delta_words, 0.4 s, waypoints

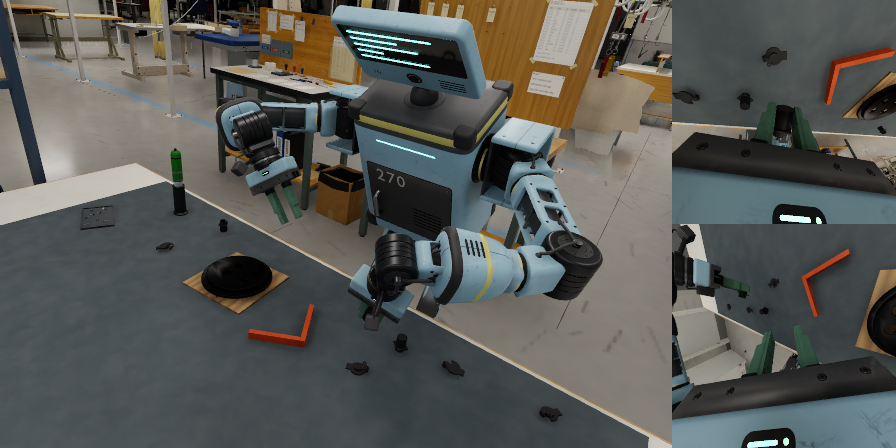R -62 435 843, 47 81 -36, -79 56 23, 29. L 123 563 672, -6 92 39, -86 -25 45, 22. Base. Camera 1466, 4 47 88, 100 -10 0

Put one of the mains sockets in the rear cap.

R right 46 down 29 near 41 tipnear 4 cw 2 tipright 7 L left 55 up 29 away 48 tipaway 15 ccw 37 tipright 17 close 22 B500499500
